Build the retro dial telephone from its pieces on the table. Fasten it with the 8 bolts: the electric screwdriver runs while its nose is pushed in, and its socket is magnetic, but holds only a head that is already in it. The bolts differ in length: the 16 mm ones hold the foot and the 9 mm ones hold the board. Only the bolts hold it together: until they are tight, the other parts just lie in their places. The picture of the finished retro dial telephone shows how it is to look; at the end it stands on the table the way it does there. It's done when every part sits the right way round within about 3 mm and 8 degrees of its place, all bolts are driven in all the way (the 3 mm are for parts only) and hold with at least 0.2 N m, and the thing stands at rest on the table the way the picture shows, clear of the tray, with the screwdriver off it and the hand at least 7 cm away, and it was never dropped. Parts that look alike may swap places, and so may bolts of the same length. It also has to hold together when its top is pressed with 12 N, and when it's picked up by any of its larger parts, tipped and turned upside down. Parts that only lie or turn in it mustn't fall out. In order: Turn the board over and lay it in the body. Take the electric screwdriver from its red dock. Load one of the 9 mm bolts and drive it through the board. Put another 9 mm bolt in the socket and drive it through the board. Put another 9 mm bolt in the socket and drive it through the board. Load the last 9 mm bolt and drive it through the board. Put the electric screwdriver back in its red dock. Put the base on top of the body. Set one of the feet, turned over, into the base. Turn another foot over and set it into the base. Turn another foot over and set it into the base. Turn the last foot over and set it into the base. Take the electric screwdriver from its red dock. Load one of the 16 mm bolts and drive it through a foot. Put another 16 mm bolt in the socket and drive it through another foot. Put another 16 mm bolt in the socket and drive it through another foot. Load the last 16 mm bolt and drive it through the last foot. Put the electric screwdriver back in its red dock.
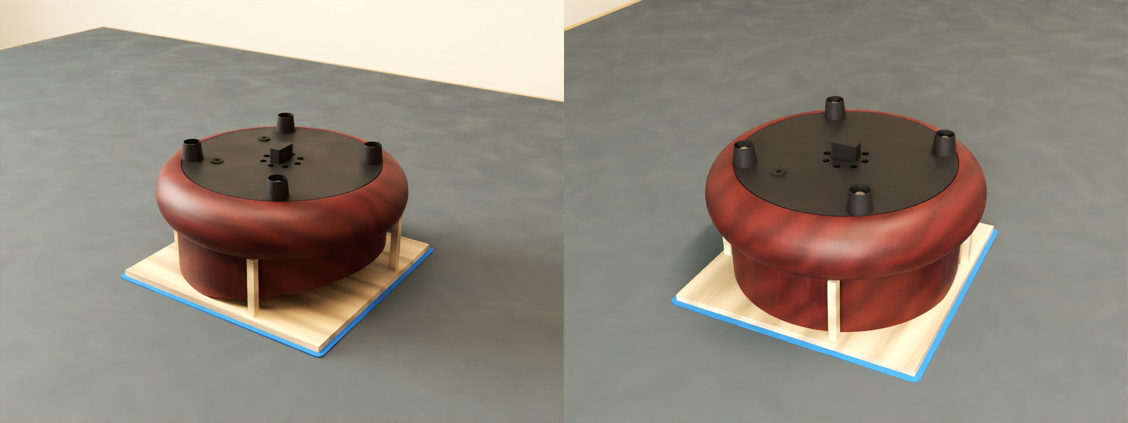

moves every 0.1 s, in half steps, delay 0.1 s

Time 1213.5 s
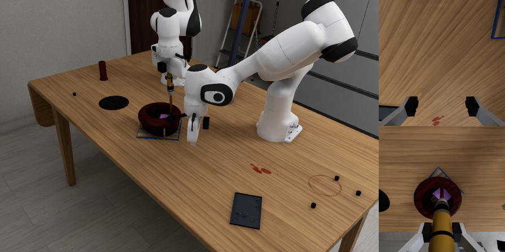C532 R485657591503600502566500425030e483552696 L511689529500600499514501599070e612577520

R480494487
R469494478498500501500
R461494472
R460496470498500501500
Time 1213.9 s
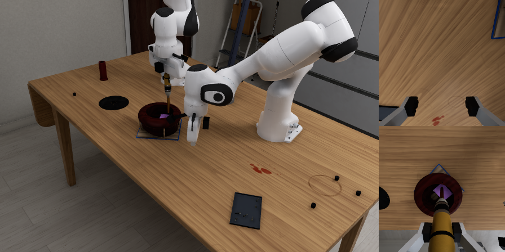C532 R481657589503600502566500425030e482552694 L511689529500600499514501599070e612577520

R460496470498500501500
R457494470497500502500
R458494471
R464496475
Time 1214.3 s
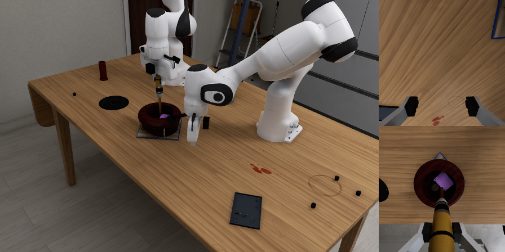C532 R472656582502600501566500425030e479554689 L511689529500600499514501599070e612577520

R477498482500500503500
R490498493
R499498498
hold
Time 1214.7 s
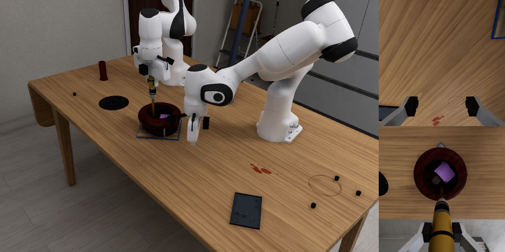C532 R467656579500600501566500425030e477555686 L511689529500600499514501599070e612577520

hold
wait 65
R504498502499494498500
R510498507499480498500
R517500512499466498500
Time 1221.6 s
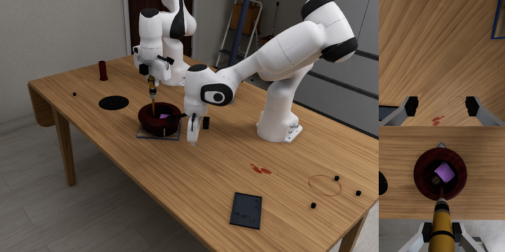C532 R467656579501600500569499427030e477555687 L511689529500600499514501599070e612577520

R523500518500454497500
R527502522500446497500
R528500521500444497500
R530500523500444497500
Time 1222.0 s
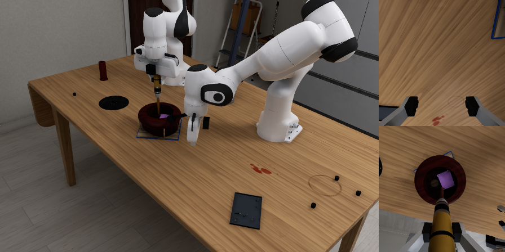C532 R472656583502600500590498456030e478554689 L511689529500600499514501599070e612577520

R530500523500444497500
R528500524500444497500
R527500522500446497500
R524498519500452497500
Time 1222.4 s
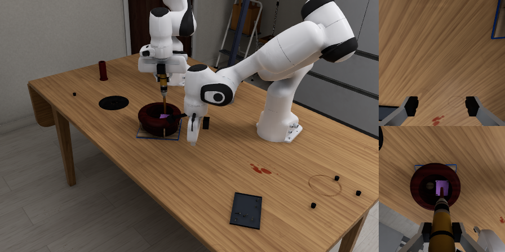C532 R478656588504600502600496496030e481553693 L511689529500600499514501599070e612577520

R521500514499466498500
R517502510500480500500
R516502508500492500500
R511500504
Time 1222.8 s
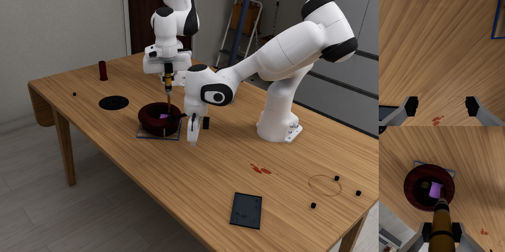C532 R483657590504600502598496519030e483552695 L511689529500600499514501599070e612577520

R505500504
hold
hold
hold
R499498498500498500500
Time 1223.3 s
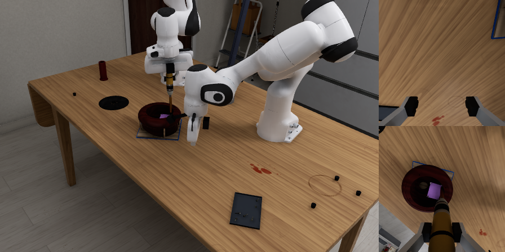C532 R484657591504600502598496519030e483552696 L511689529500600499514501599070e612577520

hold
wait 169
R500500500
R503502500
R503506500
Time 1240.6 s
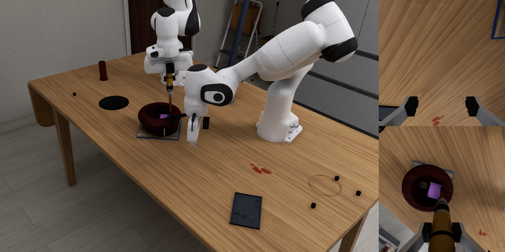C532 R484657591504600502598496520030e483552696 L511689529500600499514501599070e612577520

R503506500
R500506500
R500506500
R501506502
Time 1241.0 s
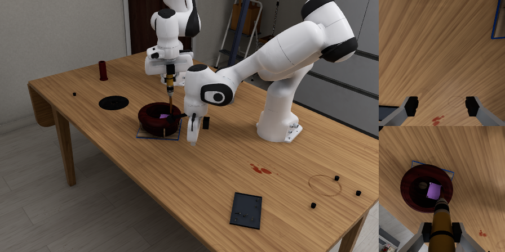C532 R484658591504600502598496520030e483552695 L511689529500600499514501599070e612577520

R501506502
hold
hold
hold
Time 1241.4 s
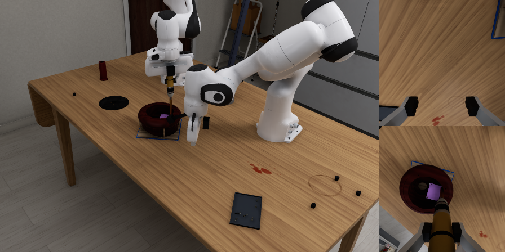C532 R484660591504600502598496520030e483552694 L511689529500600499514501599070e612577520

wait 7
R500496500
hold
hold
hold
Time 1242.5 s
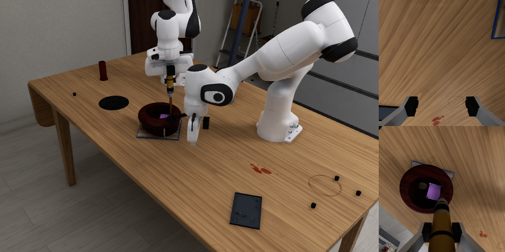C532 R484659591504600502598496520030e483552695 L511689529500600499514501599070e612577520

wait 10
R502498499
hold
R500498500
hold
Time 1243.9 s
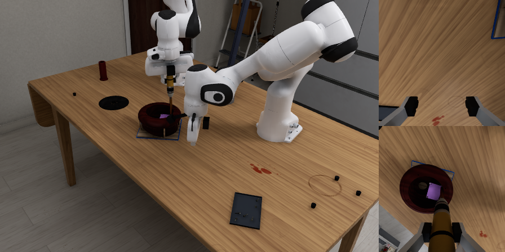C532 R484659591504600502598496520030e483552694 L511689529500600499514501599070e612577520

hold
R500498500
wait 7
R500498500
R500496500
hold
R500498500
hold
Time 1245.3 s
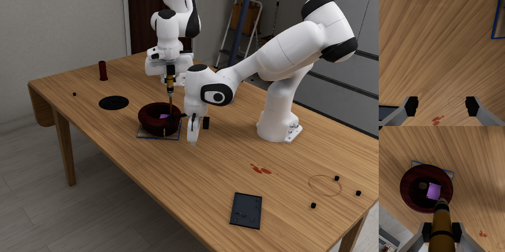C532 R484659591504600502598496520030e483552695 L511689529500600499514501599070e612577520

hold
R500498500
hold
hold
hold
hold
hold
hold
hold
hold
hold
R500498500
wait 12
R500502500
R500504500
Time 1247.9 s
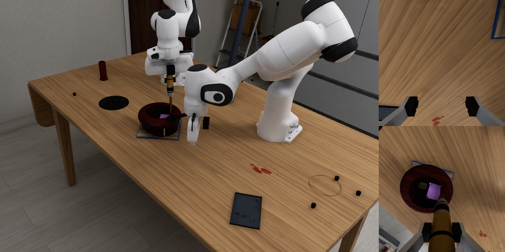C532 R484659591504600502598496520030e483552695 L511689529500600499514501599070e612577520

hold
R502502499
R502502499
R500504497
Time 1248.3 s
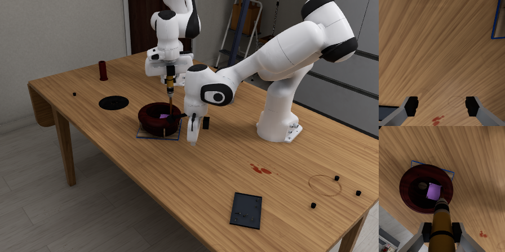C532 R484660591504600502598496520030e483552694 L511689529500600499514501599070e612577520

R502502499
R503502500
R502502503
R502504503
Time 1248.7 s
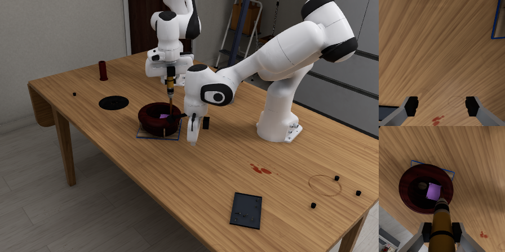C532 R485661591503600502598497520030e482552694 L511689529500600499514501599070e612577520

R500504503
hold
R497506502
hold
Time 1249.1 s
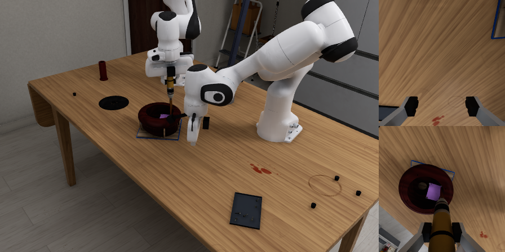C532 R485661591503600502598496520030e482552694 L511689529500600499514501599070e612577520

R497506500
hold
R500506500
R501506502
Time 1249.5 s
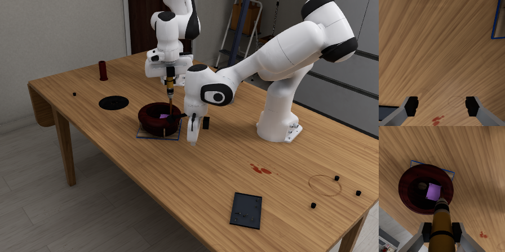C532 R484661591504600502598496520030e482552694 L511689529500600499514501599070e612577520

hold
hold
hold
hold
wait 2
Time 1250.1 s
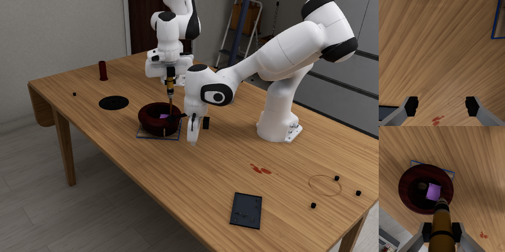C532 R484661591504600502598496520030e482552694 L511689529500600499514501599070e612577520

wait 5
R500506500
hold
R501506502
hold
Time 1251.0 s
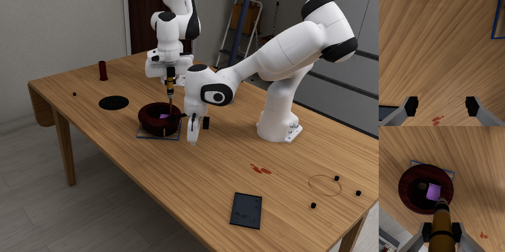C532 R484661591504600503598496520030e482552693 L511689529500600499514501599070e612577520

R502506499
hold
R499504498
R497504500
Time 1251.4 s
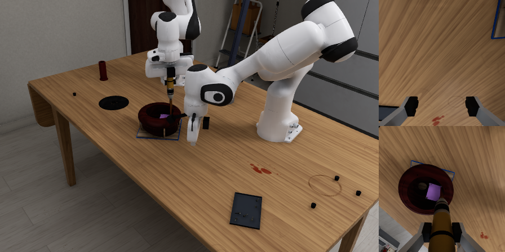C532 R485661591503600503598496520030e482552693 L511689529500600499514501599070e612577520

R497506502
hold
R498504504
R501506504
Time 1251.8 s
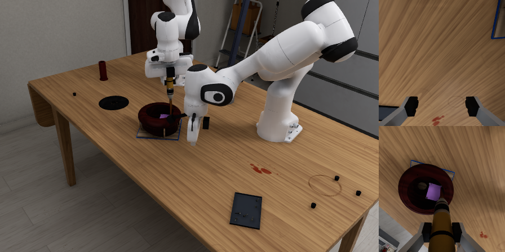C532 R484661591504600502598496520030e482552693 L511689529500600499514501599070e612577520

R501506504
R502506503
R500504500
hold
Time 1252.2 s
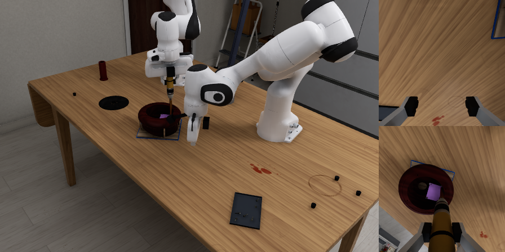C532 R484661591504600502598496520030e482552694 L511689529500600499514501599070e612577520

R500506500
hold
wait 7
R500502500
R500500500
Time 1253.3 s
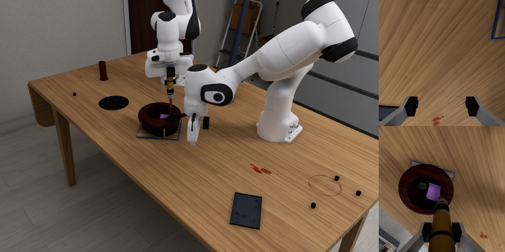C532 R484661591504600502598496520030e482552693 L511689529500600499514501599070e612577520

R501498502
hold
hold
hold
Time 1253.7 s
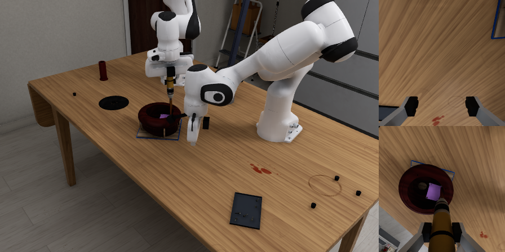C532 R484661591503600502598496520030e482552694 L511689529500600499514501599070e612577520

hold
hold
hold
hold
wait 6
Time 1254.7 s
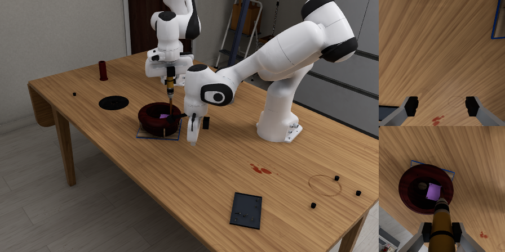C532 R484661591503600502598496520030e482552694 L511689529500600499514501599070e612577520

hold
hold
hold
hold
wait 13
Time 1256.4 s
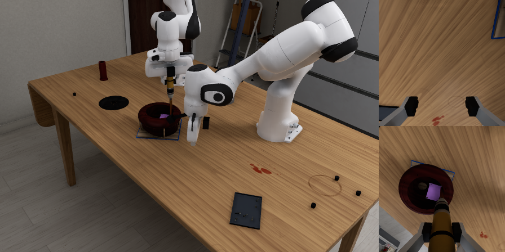C532 R484661591503600502598496520030e482552694 L511689529500600499514501599070e612577520

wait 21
R498504501
R498508501
R498510501
R500510500
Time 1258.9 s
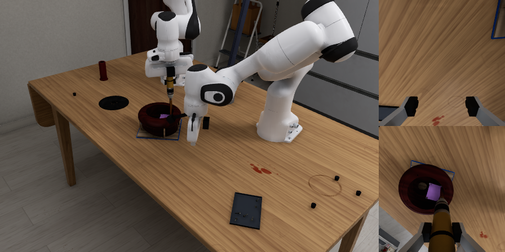C532 R484661591504600502598496520030e482552694 L511689529500600499514501599070e612577520

hold
R500510503
R501510502
hold
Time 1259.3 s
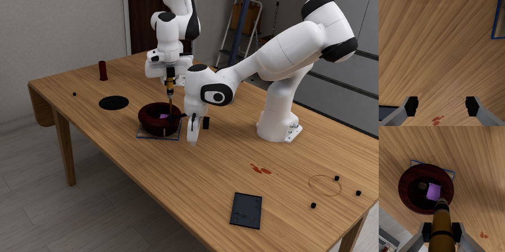C532 R484662591504600502598496520030e482552693 L511689529500600499514501599070e612577520

hold
R502510503
R502510506
R500510507
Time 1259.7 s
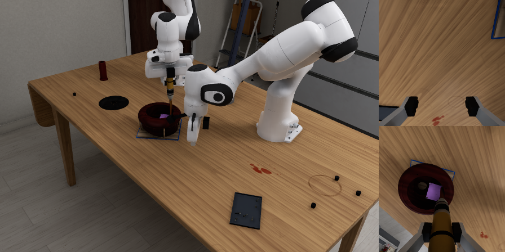C532 R484662590504600502598496520030e482552693 L511689529500600499514501599070e612577520

R499510506
R497512502
hold
R498510501
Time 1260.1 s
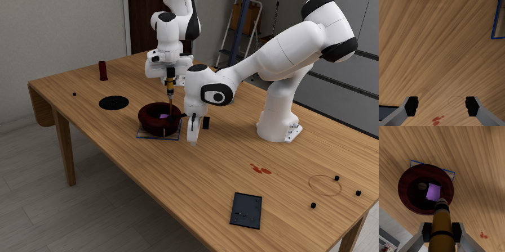C532 R484662591504600502598496520030e482552693 L511689529500600499514501599070e612577520

R500510500
hold
R501512502
R502512503
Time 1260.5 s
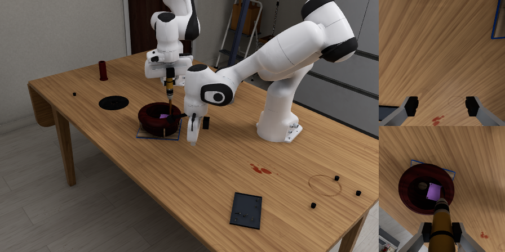C532 R484662590504600502598496520030e482553693 L511689529500600499514501599070e612577520

R504512505
R502510506
hold
hold
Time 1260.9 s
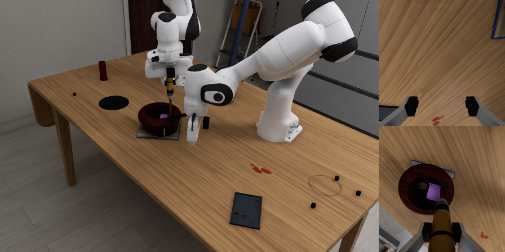C532 R484662591503600502598496520030e482552693 L511689529500600499514501599070e612577520

hold
hold
hold
hold
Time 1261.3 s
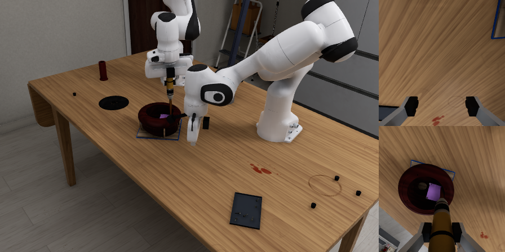C532 R484662591504600502598496520030e482552693 L511689529500600499514501599070e612577520

hold
hold
hold
R500512503
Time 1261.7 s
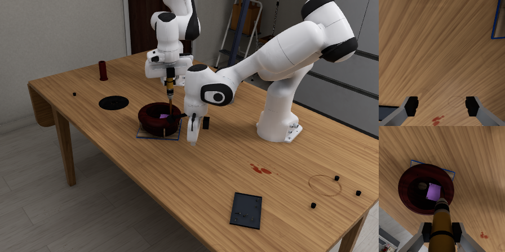C532 R484662591504600502598496520030e482552693 L511689529500600499514501599070e612577520

hold
R500510503
hold
R501510502
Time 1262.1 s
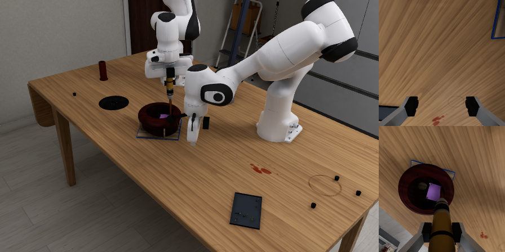C532 R484662591504600502598496520030e482552693 L511689529500600499514501599070e612577520

hold
R503512500
R500510500
R500510503
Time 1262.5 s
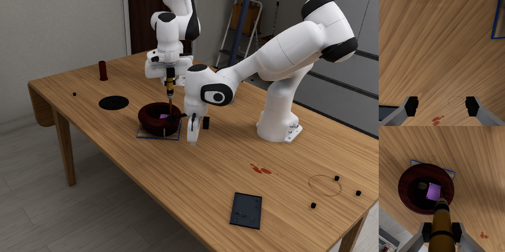C532 R484662590504600502598496520030e482553693 L511689529500600499514501599070e612577520

R496512505
R498512507
hold
R502512506
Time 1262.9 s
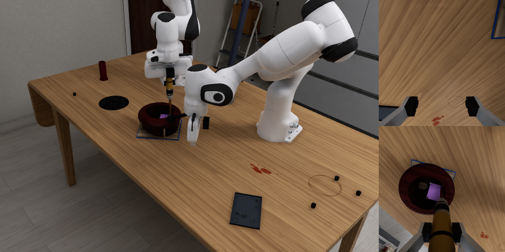C532 R484662590504600502598496520030e482553693 L511689529500600499514501599070e612577520

R502512506
R504512505
R504512502
hold
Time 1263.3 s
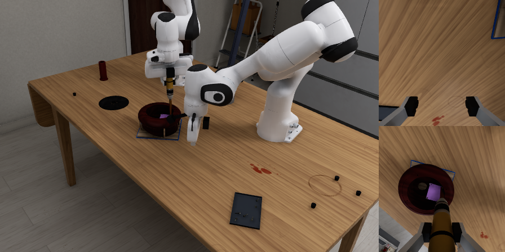C532 R484662591504600502598496520030e482552693 L511689529500600499514501599070e612577520

R500510500
R498512501
R498510501
hold
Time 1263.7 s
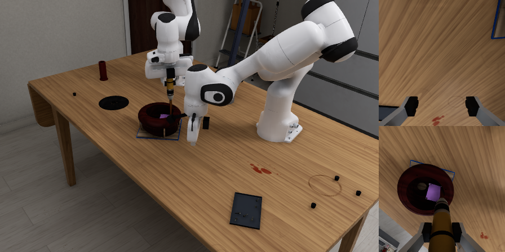C532 R484662591504600502598496520030e482553693 L511689529500600499514501599070e612577520

hold
hold
hold
hold
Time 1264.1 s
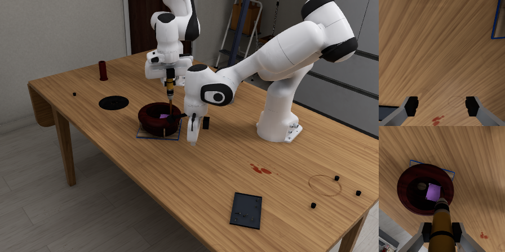C532 R484662591504600502598495520030e482553692 L511689529500600499514501599070e612577520

hold
hold
R500506503
R500504503
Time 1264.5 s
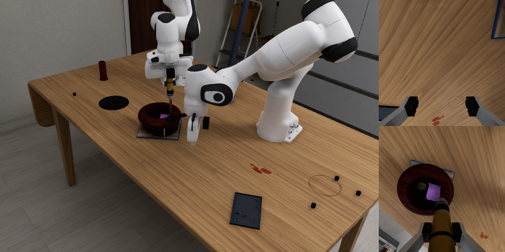C532 R484662591504600502598495520030e482553693 L511689529500600499514501599070e612577520

R500502503
R500502503
R500502503
hold
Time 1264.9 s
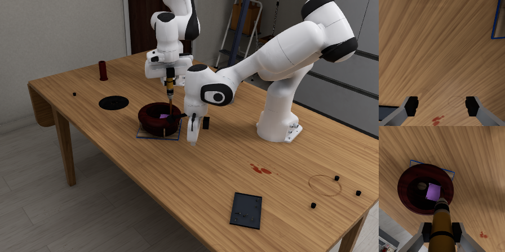C532 R484662591504600502598495520030e482552693 L511689529500600499514501599070e612577520

hold
hold
hold
hold
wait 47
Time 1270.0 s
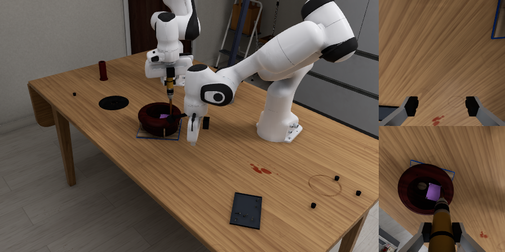C532 R484662591504600502598496520030e482552693 L511689529500600499514501599070e612577520

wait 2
R497504500502500499500
R494504499503500498500
R490504497504500495500
R490506497504500495500
R490506497
